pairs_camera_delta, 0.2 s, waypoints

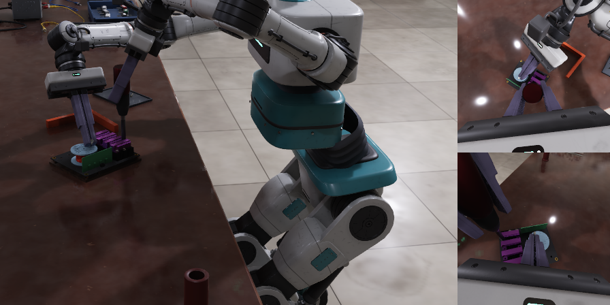R -314 -28 1696, 27 93 -23, -89 16 -43, 2. L -252 -135 1691, -46 80 39, 4 -42 91, 37. Base. Camera 758, 4 -91 -42

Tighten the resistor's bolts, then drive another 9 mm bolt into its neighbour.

R: position x=+0 y=+4 z=+2 rotation rx=+0.7 ry=+0.0 rz=+0.3 grip=-2 | L: position x=+0 y=+8 z=+4 rotation rx=+0.0 ry=-0.4 rz=-0.3 grip=-12 | base forward=+0 left=+0 turn_left=+0.0
